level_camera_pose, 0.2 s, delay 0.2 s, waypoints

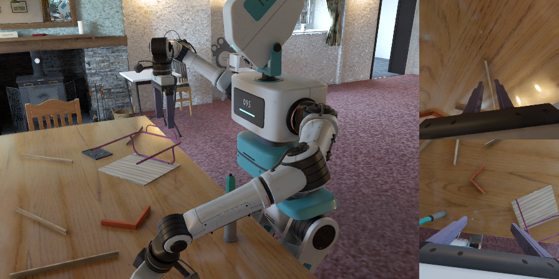R -170 392 1273, 0 100 0, -40 0 91, 128. L -190 659 675, -43 88 18, -39 0 -92, 32. Base. Camera 1477, -1 35 94, 100 2 0
R457598568500600500460500591128 L452665419457588518461500408032 B500500500

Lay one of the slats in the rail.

R457598568500600500460500592128 L454674418457588519461500408024
